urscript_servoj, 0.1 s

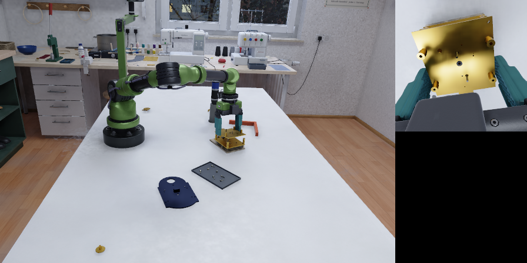R joints 54 67 83 103 -104 97 81, 431 -36 65, 4 -10 -99, -90 -44 1, 88. Camera 222 -1189 571, 7 91 -41, 100 -5 4
servoj([0.9423, 1.1703, 1.4481, 1.8006, -1.8135, 1.6995, 1.4096])
rq_move(17)

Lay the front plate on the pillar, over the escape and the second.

servoj([0.9506, 1.1611, 1.4442, 1.8105, -1.7994, 1.6776, 1.4275])
rq_move(44)
